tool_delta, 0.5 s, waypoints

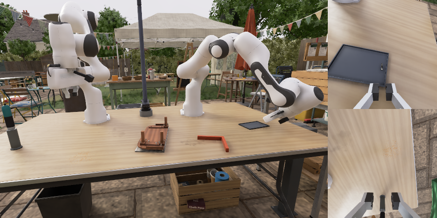R -401 110 731, 0 100 0, -14 0 -99, 30. L 620 325 966, -27 64 72, 89 -12 44, 11. Camera 380, -1 25 97, 100 3 0

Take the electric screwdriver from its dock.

R500500500 L502497524497500503500
